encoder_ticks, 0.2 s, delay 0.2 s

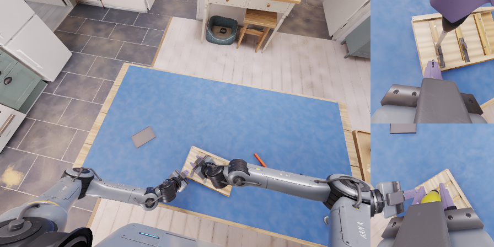R joints 54 40 -106 121 -25 -46 78, 304 -26 177, 28 42 -86, 84 -54 1, 37. L joints 15 33 -99 105 34 -50 35, 240 14 67, 48 -31 -82, -55 -84 -1, 2. Torso joints 744. Base. Camera 215 12 931, 35 8 -93, 21 -98 0
2666,2503,837,3428,1765,1525,2937,37,2218,2419,924,3240,2438,1476,2443,2,744,0,0,2048

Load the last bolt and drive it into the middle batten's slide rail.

2664,2502,834,3425,1769,1522,2933,0,2210,2392,917,3168,2432,1522,2479,0,744,0,0,2048
